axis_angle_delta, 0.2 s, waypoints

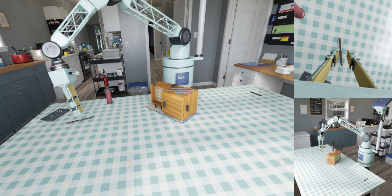R 569 -775 71, 14 18 -97, 99 5 15, 36. Base. Camera 1327 -423 430, -92 7 -39, 10 99 -6

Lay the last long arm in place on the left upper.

position: 0.0 0.0 -1.2; rotation: -0.64 0.41 0.64 14.0
base: 0.0 0.0 0.0
